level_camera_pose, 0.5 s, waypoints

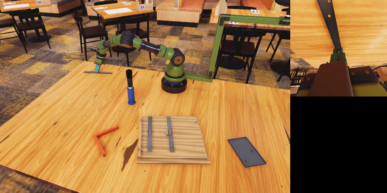R -381 696 1262, -40 91 5, -12 0 -99, 7. Camera 720, -1 60 80, 100 2 0
R405674565460591505488500401007

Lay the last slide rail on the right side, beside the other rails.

R404669563460592505489500401000
